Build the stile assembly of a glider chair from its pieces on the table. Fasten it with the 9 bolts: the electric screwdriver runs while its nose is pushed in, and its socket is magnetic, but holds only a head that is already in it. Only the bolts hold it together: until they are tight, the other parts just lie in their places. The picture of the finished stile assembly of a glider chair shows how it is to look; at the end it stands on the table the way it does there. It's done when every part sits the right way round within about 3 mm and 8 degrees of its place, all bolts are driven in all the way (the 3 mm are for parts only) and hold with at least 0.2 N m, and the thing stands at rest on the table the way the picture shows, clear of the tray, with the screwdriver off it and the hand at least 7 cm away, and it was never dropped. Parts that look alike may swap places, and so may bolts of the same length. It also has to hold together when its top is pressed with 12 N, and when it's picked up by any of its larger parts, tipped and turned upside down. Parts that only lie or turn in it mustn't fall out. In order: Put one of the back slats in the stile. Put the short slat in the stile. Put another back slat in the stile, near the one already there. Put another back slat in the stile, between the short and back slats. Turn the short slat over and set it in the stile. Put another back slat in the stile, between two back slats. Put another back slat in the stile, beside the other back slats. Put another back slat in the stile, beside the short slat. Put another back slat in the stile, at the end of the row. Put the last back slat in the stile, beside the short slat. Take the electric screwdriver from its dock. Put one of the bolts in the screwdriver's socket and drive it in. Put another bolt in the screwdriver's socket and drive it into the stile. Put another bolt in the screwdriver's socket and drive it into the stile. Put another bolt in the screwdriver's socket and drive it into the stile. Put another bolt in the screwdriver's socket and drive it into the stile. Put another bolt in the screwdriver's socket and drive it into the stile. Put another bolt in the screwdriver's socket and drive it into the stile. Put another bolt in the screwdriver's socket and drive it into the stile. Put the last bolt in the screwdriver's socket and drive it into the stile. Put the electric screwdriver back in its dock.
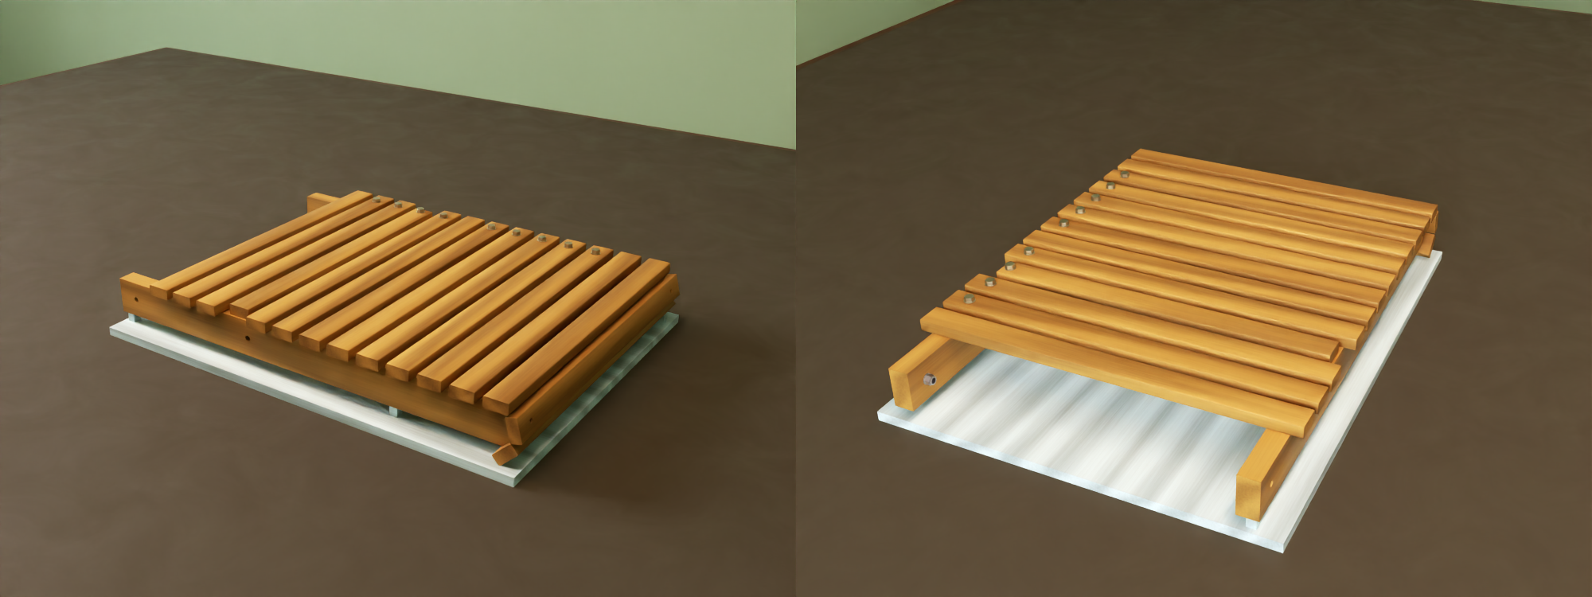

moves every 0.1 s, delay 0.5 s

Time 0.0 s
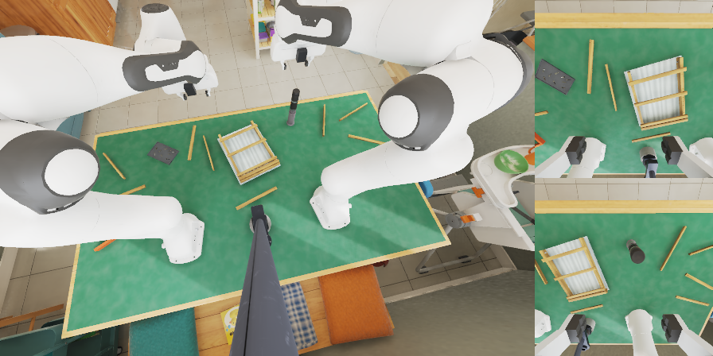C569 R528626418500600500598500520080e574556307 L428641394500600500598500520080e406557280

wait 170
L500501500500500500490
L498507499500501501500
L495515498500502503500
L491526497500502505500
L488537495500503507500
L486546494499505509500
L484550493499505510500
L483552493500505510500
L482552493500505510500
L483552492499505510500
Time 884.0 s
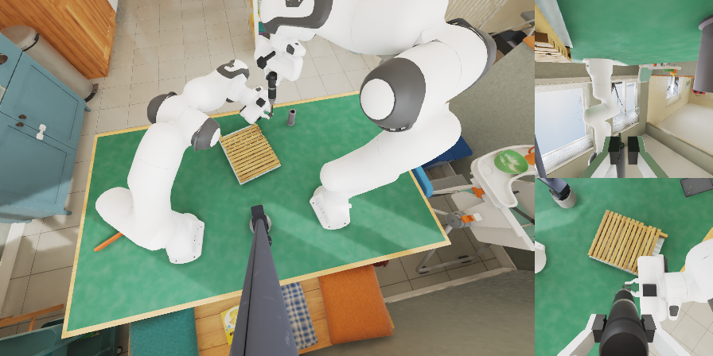C569 R504634407474591467425502566036e568558319 L505687408577518439562500579010e435616342

hold
hold
hold
hold
hold
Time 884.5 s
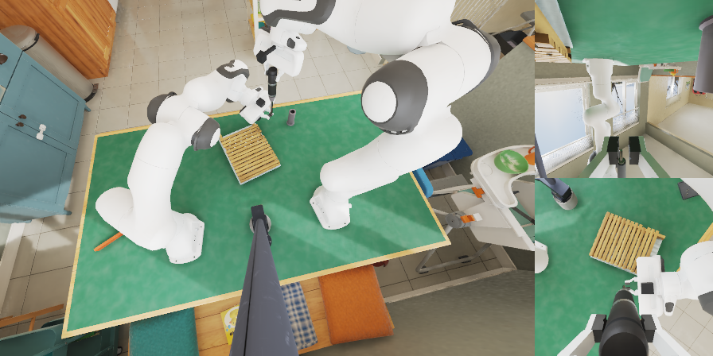C569 R504629406474591468425502566036e568557317 L505687408577518439562500579010e435617342

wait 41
R500499499 L499500501
R499498496500501500500 L493498505
R498500489501503500500 L486498508499500501508
R496509478501506500500 L476499507498499505500
R494520468501508500500 L469501500497498509500
R493527460501510500500 L463501494496498513500
R493529458501510500500 L460505490494498516500
R494527461501510499500 L459506488494497518500e502477490
R494525467501508499500 L458506488494497518500
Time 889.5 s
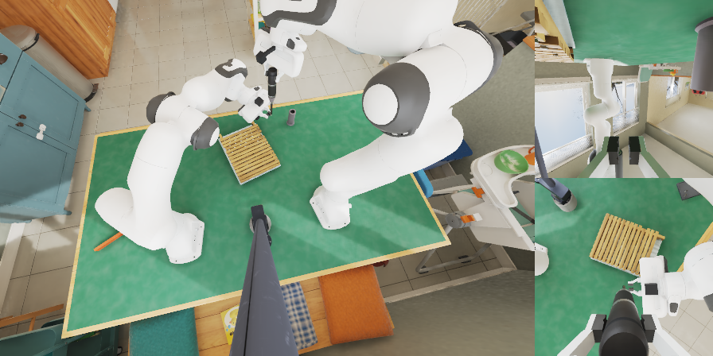C569 R503629403473591470427501568036e569557312 L500687410577519439562501579010e432617343

R496521476501506500500 L458505488495497518500
R498519484500504500500 L457506488495496518500
R500515493 L459506487495496518500
R500511498 L459506488495495518500e503485489
R500505500 L458506489496495518500
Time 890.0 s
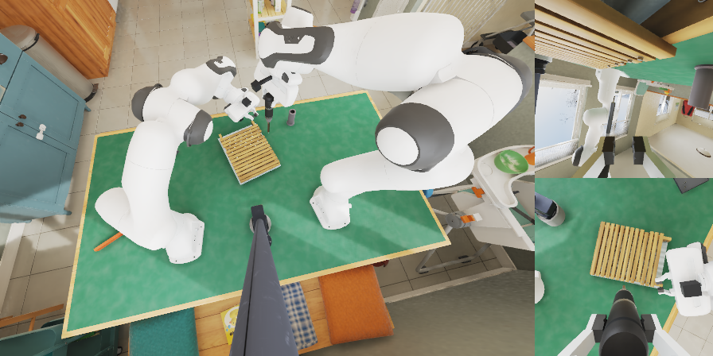C569 R499644383468592476441500580036e571558295 L480689406573534441554525581018e431604338

L458506489496494518500
L458506488496494518500
L458505487496493518500
L458505488497493517500e504490490
L458506488497492517500
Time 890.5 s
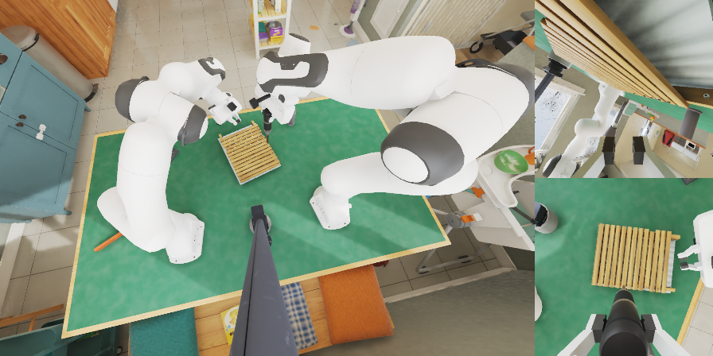C569 R499653378466592478445499583036e571558294 L458692400565550444534547581018e431595333

L459507488497492517500
L458506489498491517500
L458506489499491517500
L457506489499491517500e505496493
L459505489499490516500
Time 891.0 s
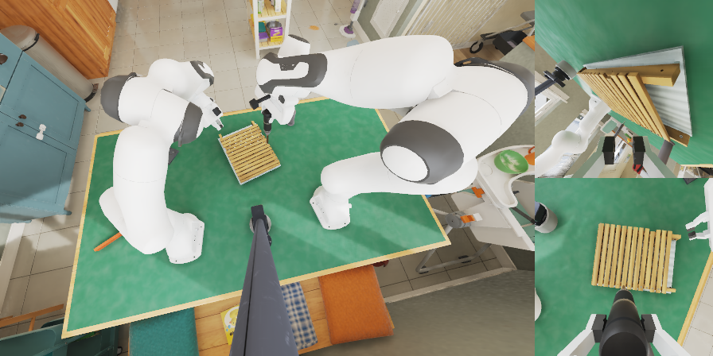C569 R499653378466592478445499583036e571558294 L435695394555566448506559581018e431589328

L458506488499490516500
L457506488500489516500e505499496
L458506488501489515500
L457505489501489515500
L457506489501489515500e507505500
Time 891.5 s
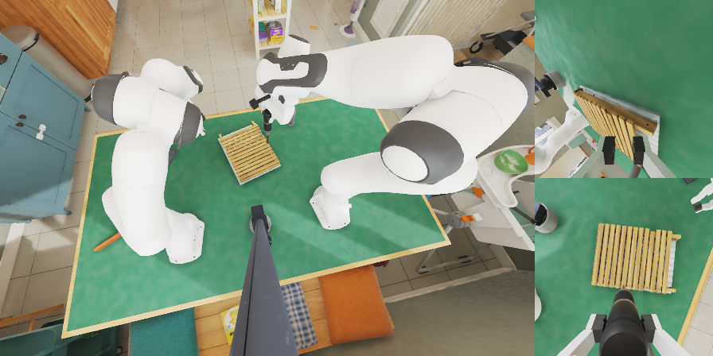C569 R499653378466592478445500583036e571558294 L412698388542578454474559577018e432585324

L458506488502488515500
L458506488502487514500
L457505489503487514500
L457505488503488514500e506510505
L458505488504488513500
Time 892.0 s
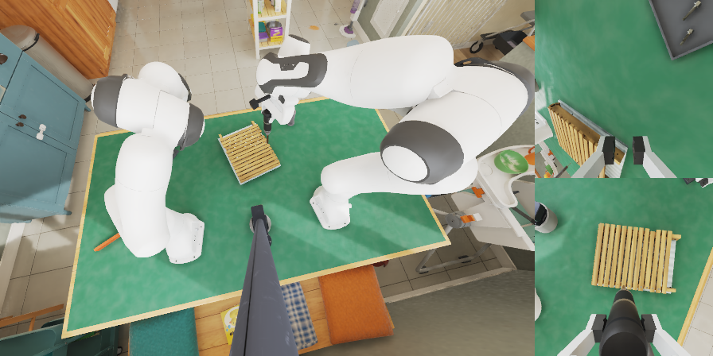C569 R499653378466592478445499583036e571558294 L389701382528588462443547568018e435585323

L458505489504487513500
L458505489505486513500
L460505490505487512500e501514510
L464506490504489510500
L471509493504491508500
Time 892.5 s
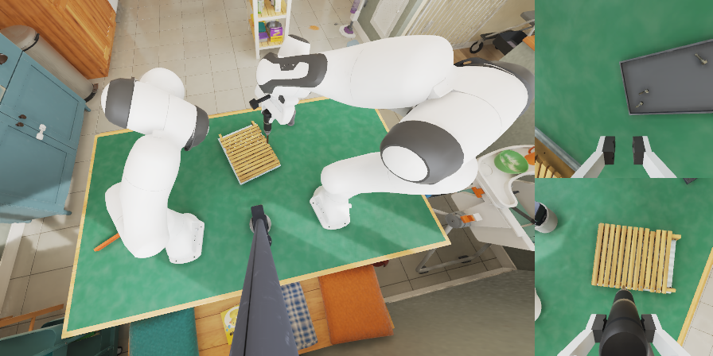C569 R499653378466592478445499583036e571558294 L367704375512595471420527553018e437589325

L480515496503494506500
L488518497502497504500
L496517499
L499512500
L501506501500500500500
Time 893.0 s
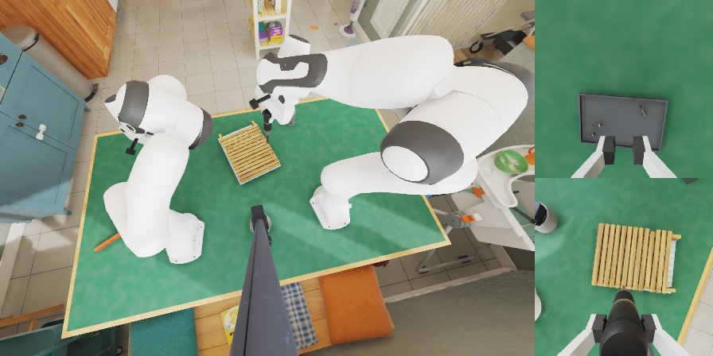C569 R498653378466592478445499583036e571558294 L346706370498598480406505534018e436595331

L501502500
hold
hold
hold
hold
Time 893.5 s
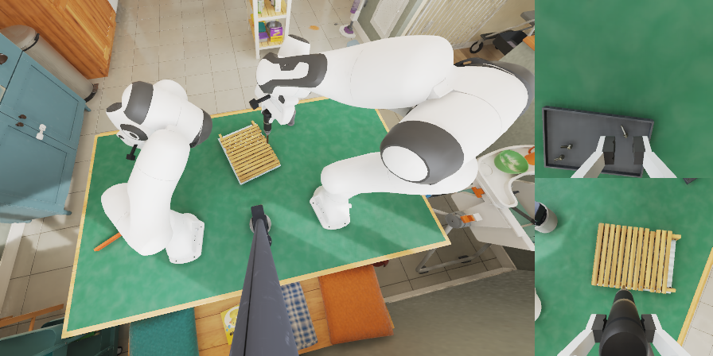C569 R498653378466592478445499583036e571558294 L341714369494598482404500530018e434600335

hold
hold
hold
hold
hold
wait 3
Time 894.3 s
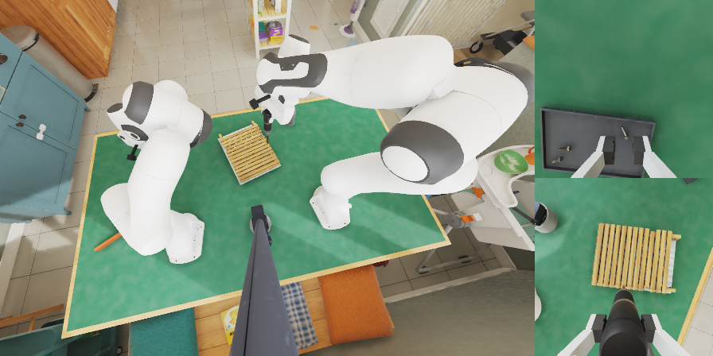C569 R499653378466592478445499583036e571558294 L342714369495598482404500529018e434600335

hold
hold
hold
hold
hold
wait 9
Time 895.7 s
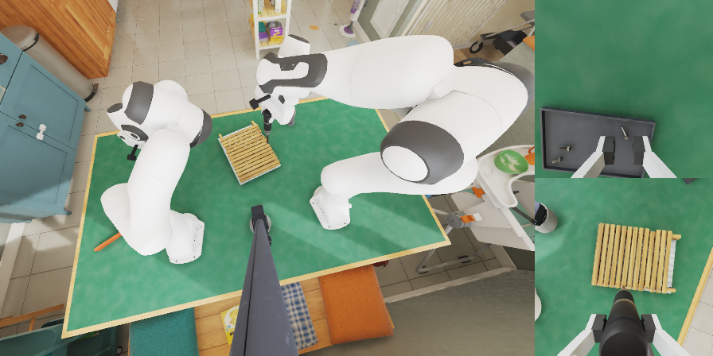C569 R499653378466592478445499583036e571558294 L342714369495598482404500529018e434600335

hold
hold
hold
hold
hold
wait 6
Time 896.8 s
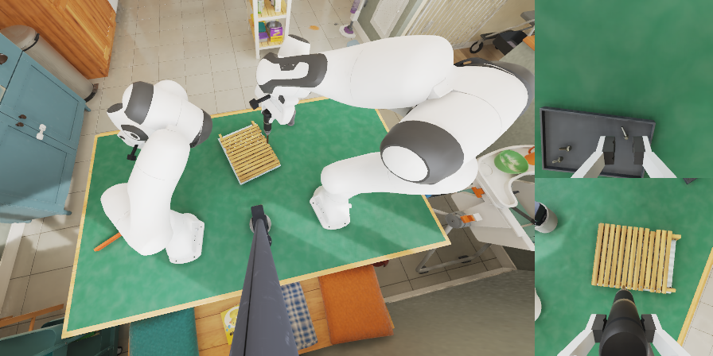C569 R499653378466592478445499583036e571558294 L342714369495598482404500529018e434600335

L500501500500499500497
L500503500500497500509
L500505501500495500500
L500506501500493500500
L500507501500493500497
L500508501500495500496
L500507501
L500505500500499500500
